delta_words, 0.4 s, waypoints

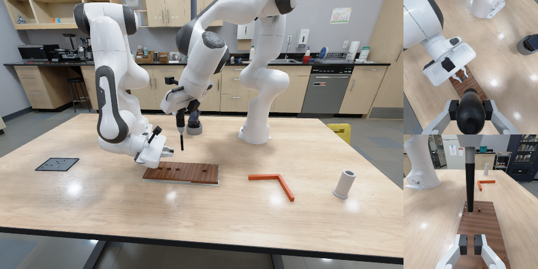R -137 435 672, 97 23 0, 0 1 -100, 9. L -84 246 671, -41 85 33, 63 0 78, 33. Camera 532, -1 46 89, 100 1 0

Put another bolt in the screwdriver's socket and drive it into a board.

R left 115 down 9 near 34 tipaway 16 cw 2 tipleft 18 open 1 L right 63 down 30 away 15 cw 15 close 32
